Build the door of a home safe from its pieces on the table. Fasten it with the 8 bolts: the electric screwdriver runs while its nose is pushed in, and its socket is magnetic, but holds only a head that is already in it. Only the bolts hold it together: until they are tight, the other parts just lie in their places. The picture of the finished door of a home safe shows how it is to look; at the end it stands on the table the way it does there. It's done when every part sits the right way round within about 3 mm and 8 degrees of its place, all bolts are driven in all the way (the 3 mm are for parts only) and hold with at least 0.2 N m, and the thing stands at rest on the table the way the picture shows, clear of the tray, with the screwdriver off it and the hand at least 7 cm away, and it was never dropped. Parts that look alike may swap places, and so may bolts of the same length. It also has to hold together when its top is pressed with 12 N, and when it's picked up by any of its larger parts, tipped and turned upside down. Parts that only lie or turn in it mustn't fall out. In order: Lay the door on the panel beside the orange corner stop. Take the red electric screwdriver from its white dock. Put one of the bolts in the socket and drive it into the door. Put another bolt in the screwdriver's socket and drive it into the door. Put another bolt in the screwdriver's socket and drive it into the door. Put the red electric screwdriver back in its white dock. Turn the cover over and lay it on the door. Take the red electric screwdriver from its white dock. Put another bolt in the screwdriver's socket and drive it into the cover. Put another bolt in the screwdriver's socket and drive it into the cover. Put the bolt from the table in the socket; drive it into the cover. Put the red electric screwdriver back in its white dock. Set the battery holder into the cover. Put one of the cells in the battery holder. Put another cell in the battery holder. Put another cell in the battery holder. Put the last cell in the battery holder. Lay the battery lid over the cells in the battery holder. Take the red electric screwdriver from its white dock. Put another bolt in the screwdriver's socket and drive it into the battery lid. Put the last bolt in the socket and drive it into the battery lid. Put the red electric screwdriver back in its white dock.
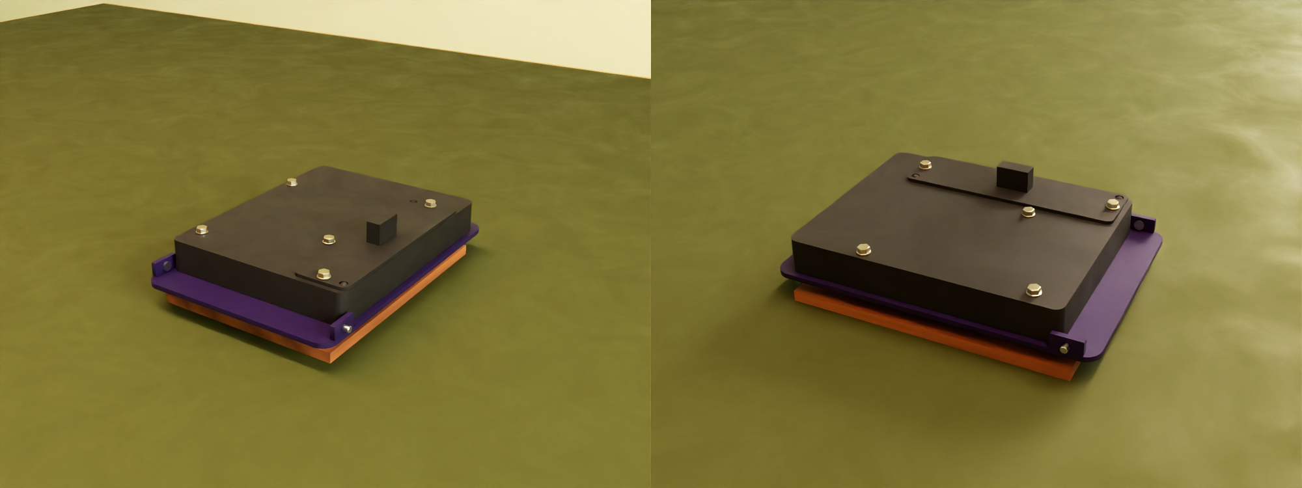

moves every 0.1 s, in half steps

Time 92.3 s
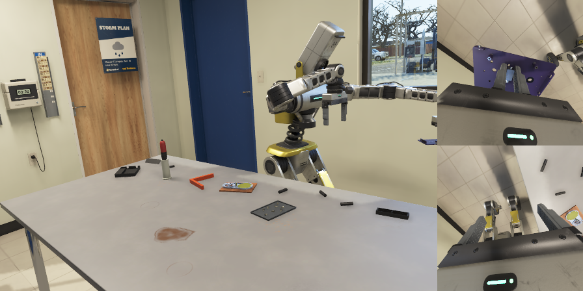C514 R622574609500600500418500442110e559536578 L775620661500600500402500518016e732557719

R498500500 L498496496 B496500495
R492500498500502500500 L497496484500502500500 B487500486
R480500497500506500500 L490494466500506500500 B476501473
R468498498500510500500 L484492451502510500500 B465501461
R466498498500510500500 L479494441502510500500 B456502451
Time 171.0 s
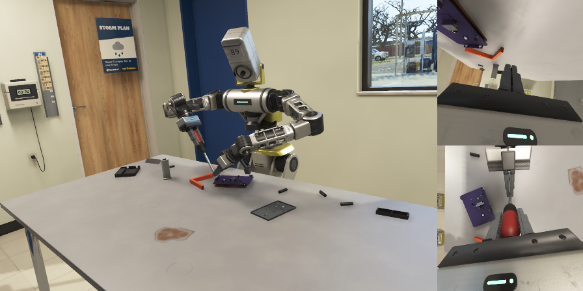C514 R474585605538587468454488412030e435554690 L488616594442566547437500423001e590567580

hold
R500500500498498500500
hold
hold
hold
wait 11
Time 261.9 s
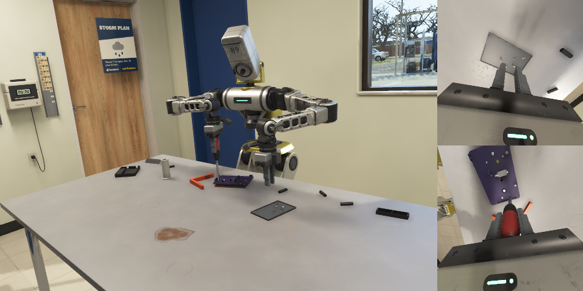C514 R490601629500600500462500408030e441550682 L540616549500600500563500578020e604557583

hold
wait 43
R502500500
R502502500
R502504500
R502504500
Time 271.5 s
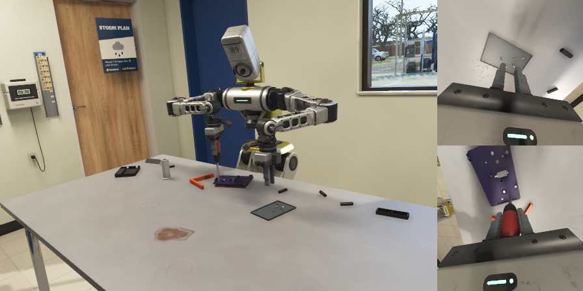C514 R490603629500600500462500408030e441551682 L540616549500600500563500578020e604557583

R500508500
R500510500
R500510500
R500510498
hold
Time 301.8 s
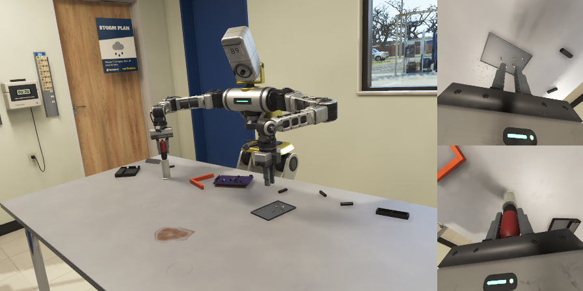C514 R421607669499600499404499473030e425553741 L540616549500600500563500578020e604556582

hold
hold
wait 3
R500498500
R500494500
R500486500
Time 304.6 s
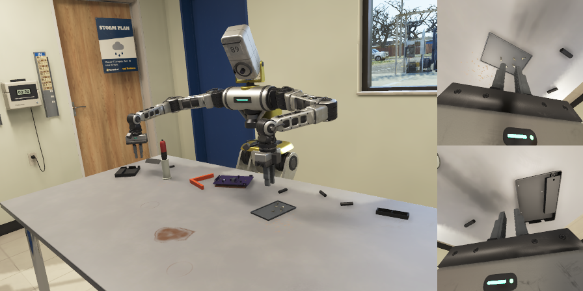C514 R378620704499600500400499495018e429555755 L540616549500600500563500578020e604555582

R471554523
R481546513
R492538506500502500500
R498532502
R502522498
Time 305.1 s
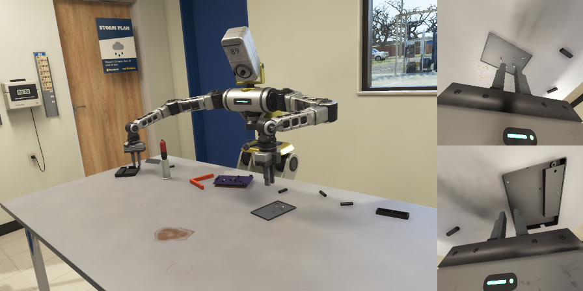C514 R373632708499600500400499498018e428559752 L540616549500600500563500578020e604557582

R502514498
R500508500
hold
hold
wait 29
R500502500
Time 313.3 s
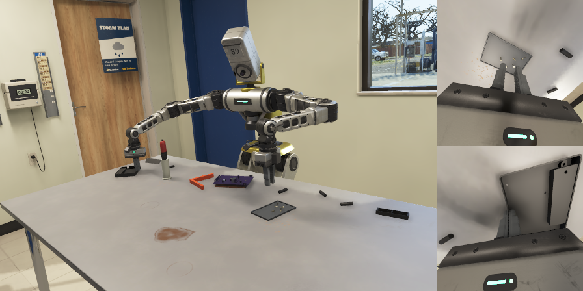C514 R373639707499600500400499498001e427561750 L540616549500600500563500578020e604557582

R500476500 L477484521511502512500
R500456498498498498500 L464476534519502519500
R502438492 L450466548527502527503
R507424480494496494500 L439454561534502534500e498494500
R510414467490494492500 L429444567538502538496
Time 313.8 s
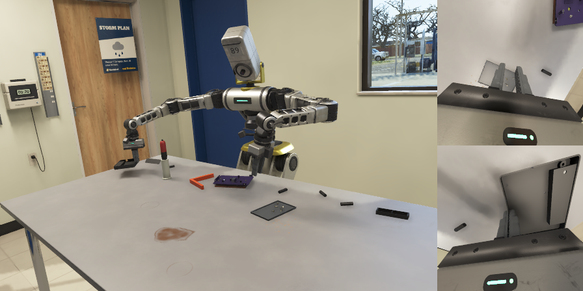C514 R374624705503600497400502496001e428557752 L527606561477595523565498576022e604556582

R514412453485492489500 L425440570540502540500
R519414443483490485500 L425442572540504542500
R523412435481486483500 L425438572540504542500
R525412435479486481500 L427436571540502542500e492512498
R525412433479486481500 L427436569540502542500
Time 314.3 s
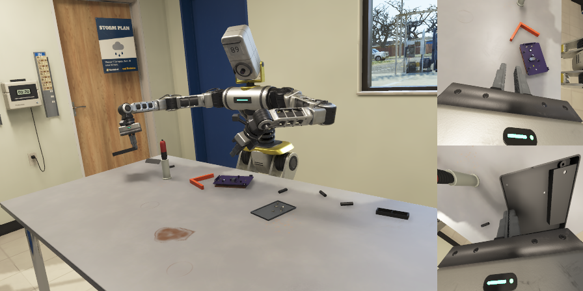C514 R380600689518596481403515484001e426551746 L507590580446566553568496573018e602558582

R525412435479486483500 L429434569538502542503
R525410433477488485500 L431434569538502542500
R523410435475488485500 L433434567538500542494e480530499
R523408433475488485500 L433436563538500542500
R525408433475488485500e497468444 L435442561534500538500e464556506
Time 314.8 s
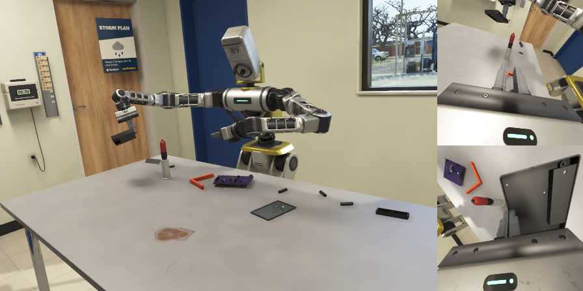C514 R386576671535587465408524468001e424546734 L489573598430520569570498571015e597566582

R529410435475488485500 L441452557527500531500e456566510
R533420440475490485500 L446464553521500523500e453566514
R545436444475490485500 L452478546513500513500e453556516
R560454449475490487500 L458490542506500506500e457544514
R576478460473490487500 L466496536
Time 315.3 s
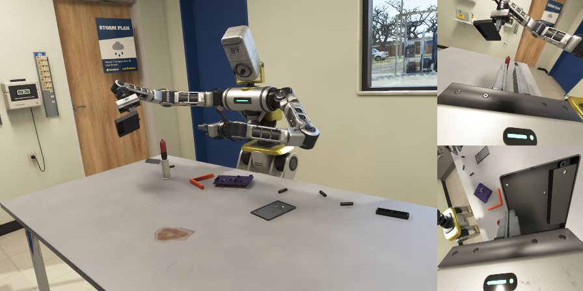C514 R399559656549572451416526453001e424542726 L476566611429500570570499571015e585581585

R591494470473492487500 L471498529
R603504475473492487500e503542572 L481498521
R609510475471492487500 L489500513
R609514475471492487500
R607514477471492487500
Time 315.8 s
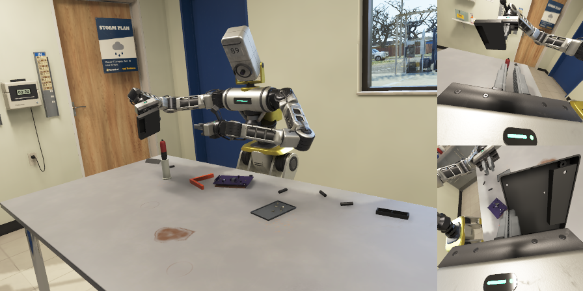C514 R427560650561552440422522441001e425553742 L472566614429500570570499571015e580583585

R607512477471492487500
R609510477471494487500e512524535
R609510477471494487500
R609512479471496489500
R607514477471496489500
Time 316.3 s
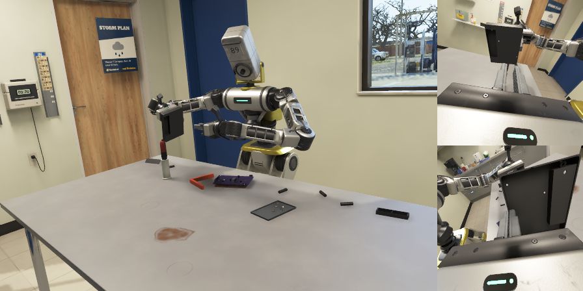C514 R455563644568528433428514432001e428561750 L472566614429500570570499571015e580582585

R605512477469498489500
R607512479469498489500e506536494
R603510481472498491500 L500500500500500502500
R591510482476496491500
R575508484480498493500e513556473
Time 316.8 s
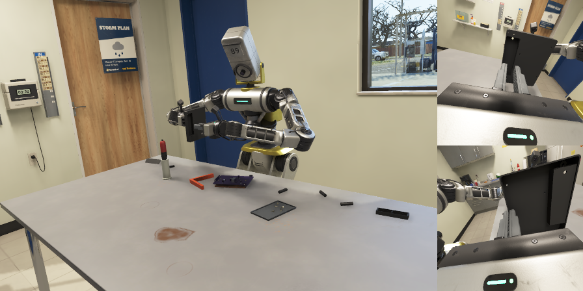C514 R481566638572505431430503428001e429571748 L472566614429500570570499571015e580583585

R554506489486498495500
R532504495492500496500
R514502497496500498500
hold
hold
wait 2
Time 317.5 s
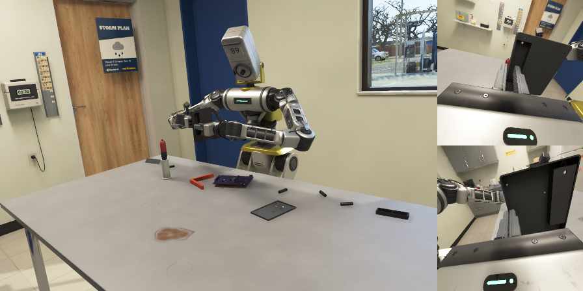C514 R487566637572500431431501428001e431578745 L472566614429500570570499571015e580583585

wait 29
L498500502
L494500504
L490498508500498500500
L487498513500496498500
L485498515498496498500
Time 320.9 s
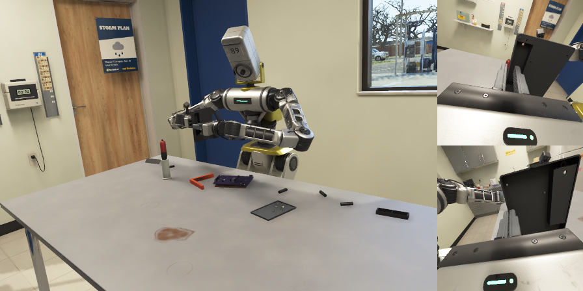C514 R487566637572500431431501428001e431578745 L470566615428500570570499572015e579583585

L487500513498496500500
L492502506500498500500
L496500502
hold
hold
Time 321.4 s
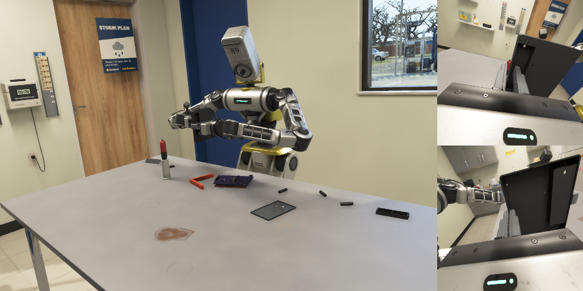C514 R487566637572500431431501428001e431578745 L468566618427501568568499573015e578583585

L500500500500500500485
hold
hold
hold
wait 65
R500500500500500500517
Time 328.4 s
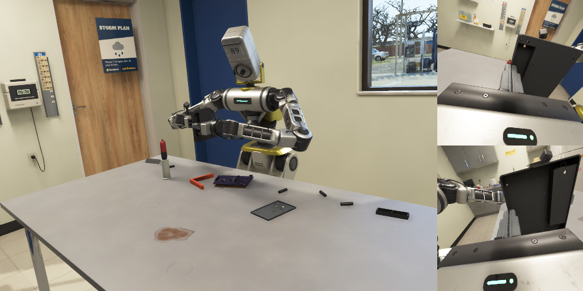C514 R487566637572500431431501428001e431578745 L468566618427501568568499573000e578583585

hold
hold
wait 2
R498500502
R494500506 L502500500
R485500517 L504502502494500502500
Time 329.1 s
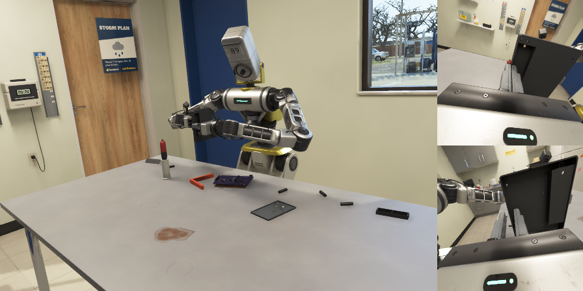C514 R486566638572500431431501428018e431578745 L468566618427501568568499573000e578583585

R473500527500500502504 L506508504486500505500
R458502540502500504500e512494547 L512518509474502507500
R444504549510500504504 L519526513462504508500
R434510547522502509500 L523534517451508512500e518478491
R430514541533502518505 L527538519443510515500
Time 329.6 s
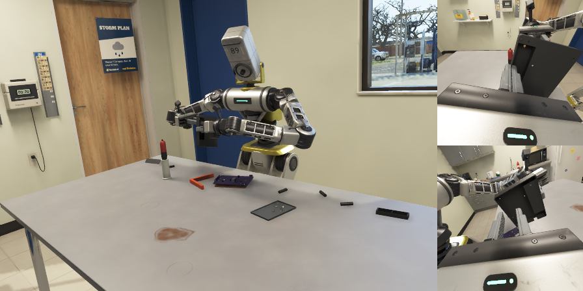C514 R473568649571512430430505429031e433572758 L472572621429517568570529566000e581581584

R427520533545504526500 L529544519439512515500
R423526530557506529505 L531544521437516515500
R419528528564510533500 L531542521437520513500
R419528530564512535505 L531542519439524513500
R417526530562514537500 L533542518441526513500
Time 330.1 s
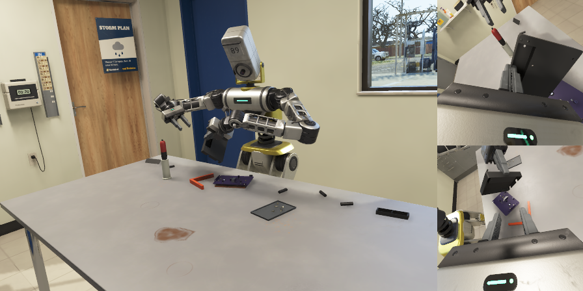C514 R452574657555564446421518441041e430560757 L480584626436547561571566525000e585576583

R415524530562516539505 L533542518442530511500e502478492
R415522530560518541500 L533540518442532509500
R415522532558520543500 L533540516444534507500
R417522532554520544500 L533540518446538507500
R425524530548520540500 L533540518448542504500
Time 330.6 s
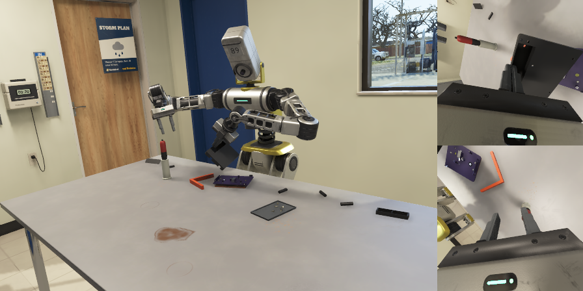C514 R429580666517597482407510465046e425554743 L489594631449571549564569466000e584571581

R439532523540516534500 L533540516450544502500
R457542518529510525505 L533538516452544500500
R476554509517504515500e500506494 L535538518454548498500
R488564505506502508500 L535538516456550496500
R498568502502500502497 L533538516458552496500
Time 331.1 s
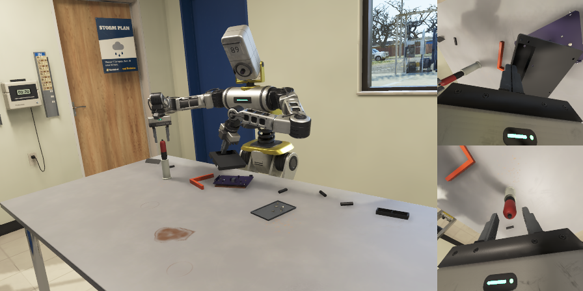C514 R421594669500600500404500473050e425554739 L498605636468589531538543418000e577569580

R502568500 L533538516462552494500
R500558498500500500500 L535536516463554490500
R500548500 L537536514465554488500
R500534500 L535536514467556486500
R500522500 L533536514471554485500
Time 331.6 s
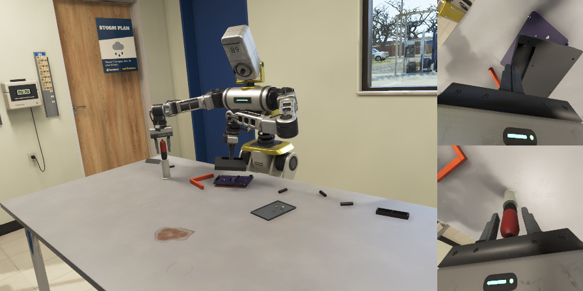C514 R421606669500600500404500473048e425559740 L507615640489599512492511401000e565568581

R500510500 L529536513475548485500
L523538511481538487500
L514540507488526491500
L510540504492516494500
L504536500
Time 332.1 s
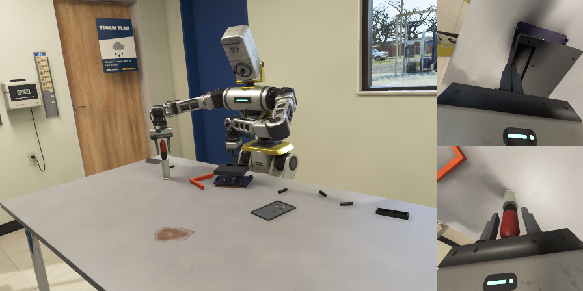C514 R421607669500600500404500473048e425559740 L512625642500600500466500406000e556571584

L502530500
L500522500500500500500
L500514500
L500506502
hold
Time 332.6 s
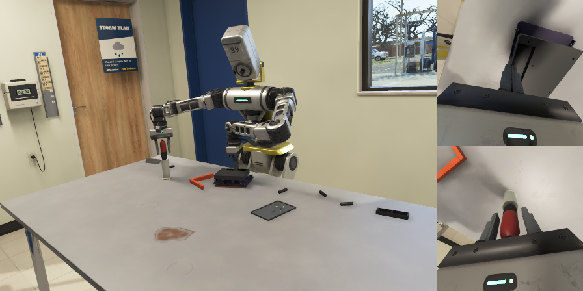C514 R421607669500600500404500473048e425559740 L512630642500600500466500406000e556573585

hold
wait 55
L500502500
L500504500
L502508500
L502510500
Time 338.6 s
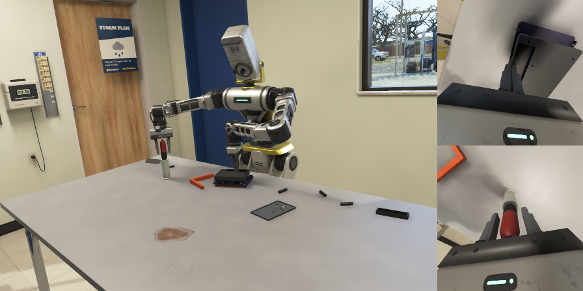C514 R421607669500600500404500473048e425559740 L512631642499600500466500406000e556573585

L500510500
L500510498
L500510500
L500510500
L498508500
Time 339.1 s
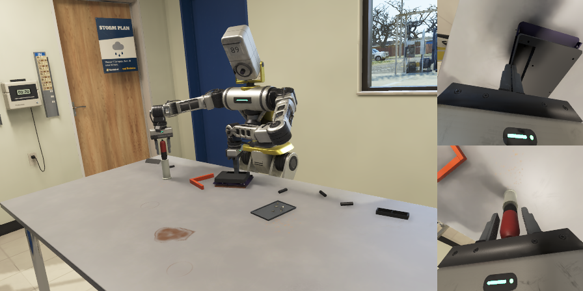C514 R421607669500600500404500473048e425559740 L512634642500600500466500406000e557575585

L498508500
L500506502
L500504500
L500502500
hold
hold
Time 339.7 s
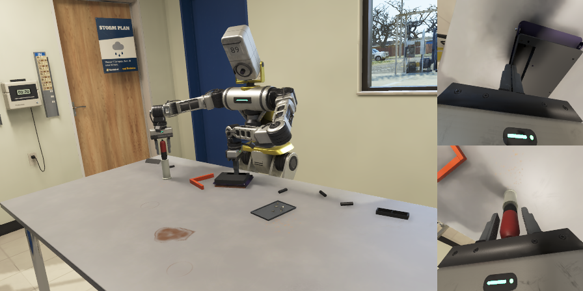C514 R421607669500600500404500473048e425559740 L512635642500600500466500406000e557575586

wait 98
L500500500500500500514
hold
hold
hold
hold
hold
hold
hold
hold
L500496500
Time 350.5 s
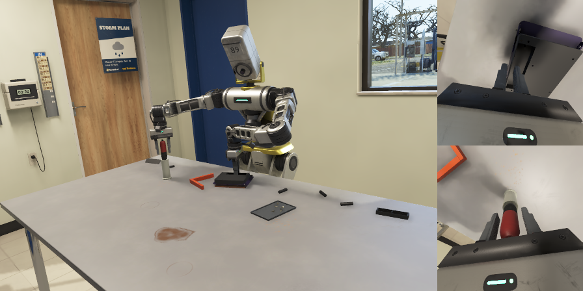C514 R421607669500600500404500473048e425559740 L512635642500600500466500406014e557575586

L500490500
L500480498
L502472496500498500500
L503466488500488500500
L507466474500476500500
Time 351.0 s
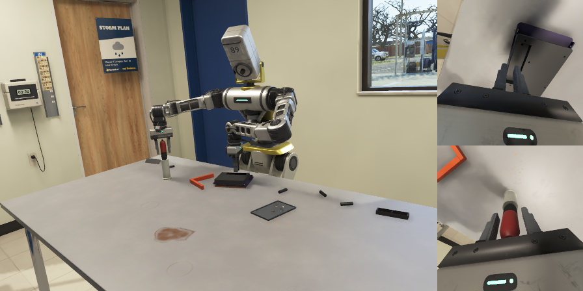C514 R421607669500600500404500473048e425559740 L512629641499600500470500405014e557573584

L510472457500462500500
L513482441500448500500
L517492429500438500500
L520500423500432500500
L522504421500430500500
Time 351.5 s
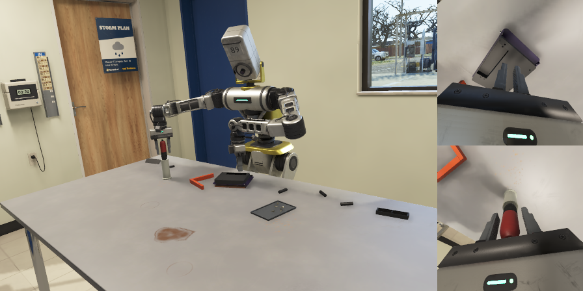C514 R421607669500600500404500473048e425559740 L516625627499600500511500401014e573569580

L522504419500428500500
L522504419500428500500
L522504419500428500500
L520504419500430500500
L520504419500430500504
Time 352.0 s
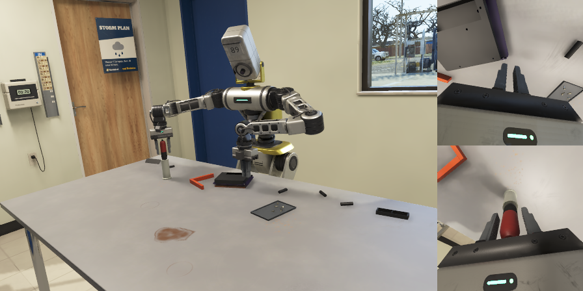C514 R421607669500600500404500473048e425559740 L522626603499600500575500434014e591566581

L520504419500428500500
L520502419500428500500
L522502419500430500497
L520504417500430500500
L520504417498428500500
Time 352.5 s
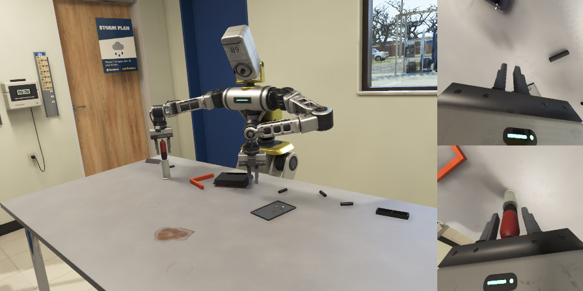C514 R421607669500600500404500473048e425559740 L528627582499600500600501494015e600563582

L520502417498428500500
L520502417500430500500
L520504417500430500500e500492498
L520506419500430500500
L520504419500428500500
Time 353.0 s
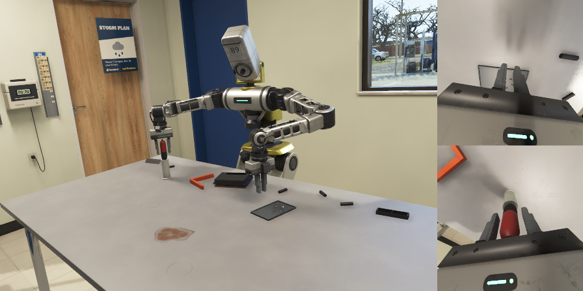C514 R421607669500600500404500473048e425560740 L534628559500600500582500557015e602562583

L520506425500432500500
L517510431498440498500
L513518445498454498500
L510524461500466500500
L505528478500480500500
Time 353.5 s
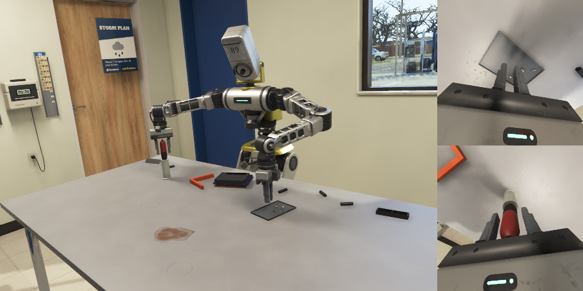C514 R421607669500600500404500473048e425560740 L538632543500600500545500589015e598564582

L502530490498492500500
L500526498
L502518500
hold
L500502500
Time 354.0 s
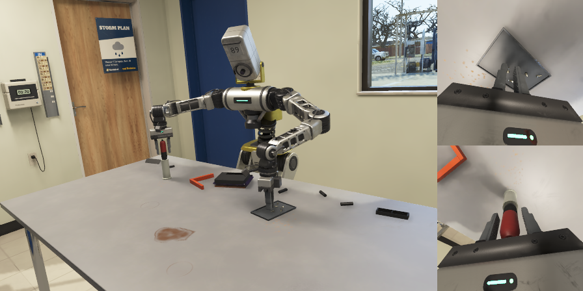C514 R421607669500600500404500473048e425560740 L539637542500600500541500591015e597566582

hold
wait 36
L500502500500500500495
L498506498500498500500
R500502500500500500460 L498508498
R500502500500500500460 L498510498
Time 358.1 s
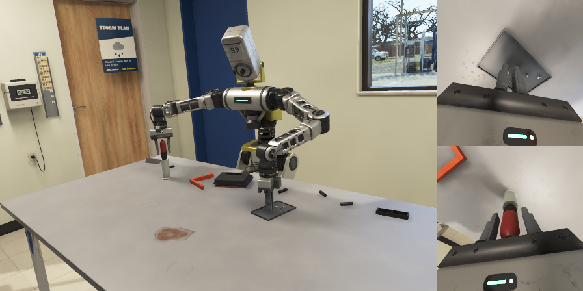C514 R421607669500600500404500473048e425560740 L538638542500600500541500591010e596567582

R500500500500500500460 L500510500
R502500500500500500490 L500510500
R502500500500500500490 L500508500
R502500500500500500490 L500506502
L502504502
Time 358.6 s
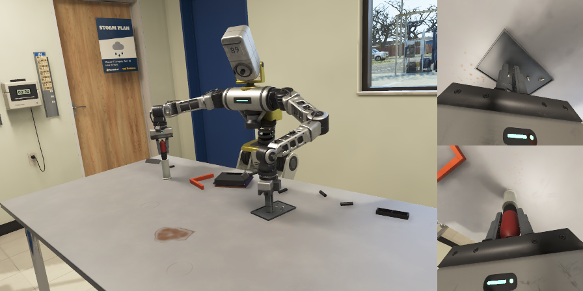C514 R421607669500600500404500473030e425560740 L538640542500600500541500591010e595568582

L502502500
hold
hold
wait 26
R500498500 L500502500500500500490
R500494500
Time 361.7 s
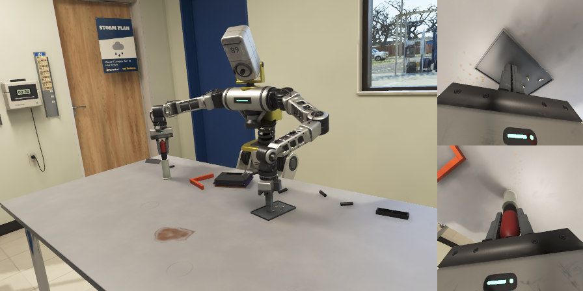C514 R421607669500600500404500473030e425560740 L538640542500600500541500591002e596568582

R500484500
R500466500
R500446500
R500426500e496470494
R500412498
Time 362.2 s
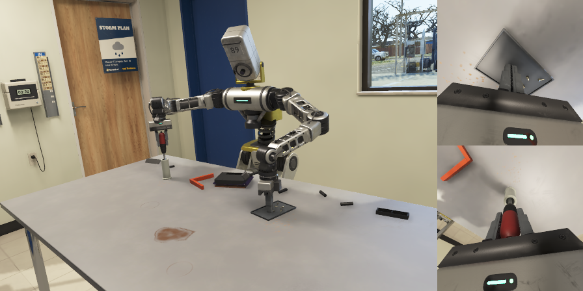C514 R421594669500600500404500473030e425556740 L538640542500600500541500591002e596568582

R500402498e495450488
R504402496e497436488 L500500500
R509412488498498498500e499434486 L500496500e502496498
R521430473496498494500e501446478 L500492498
R534450454492496490500 L502488498
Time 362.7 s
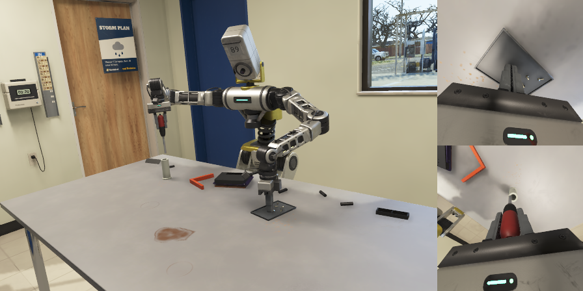C514 R424572665503600498404502472030e424542736 L538640542500600500541500591002e596567582

R549464436489494488500 L500480498
R562486421485494487500 L500482502
R570500411483494485500e503500442 L498486500
R572504409483492483500 Le500494498
R570502407483492483500
